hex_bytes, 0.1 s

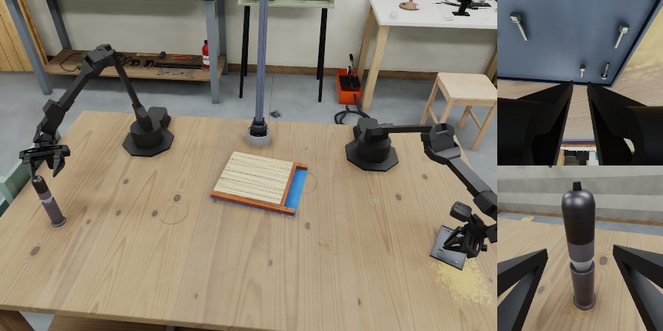R -665 840 895, 24 26 -94, -97 0 -25, 60. L 616 969 717, -45 85 28, -54 -1 -84, 13. Camera 1005, 0 66 75, 100 0 0

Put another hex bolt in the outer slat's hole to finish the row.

8008007FF80080080017A81A80C804800800800CC8
